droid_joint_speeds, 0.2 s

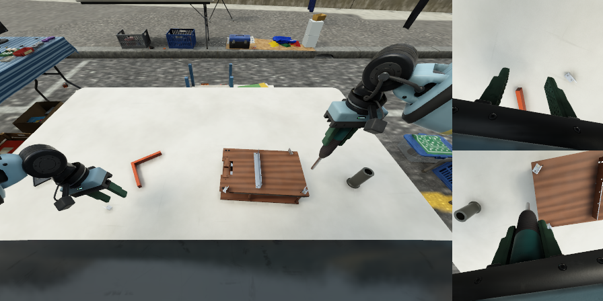R joints 104 58 -79 106 -91 98 48, 471 -315 257, -1 -1 -100, 0 100 -1, 32. L joints 112 79 -119 114 96 -57 36, 368 369 98, -2 -30 -95, -13 95 -29, 56. Torso joints 460. Base. Camera 155 0 611, 62 0 -78, 0 -100 0

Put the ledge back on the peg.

[0.00, 0.00, 0.00, 0.00, 0.00, 0.00, 0.00, 1.00, -0.02, 0.18, 0.04, 0.10, -0.49, -0.25, -1.06, 0.49, 0.000, 0.000, 0.000, 0.00]
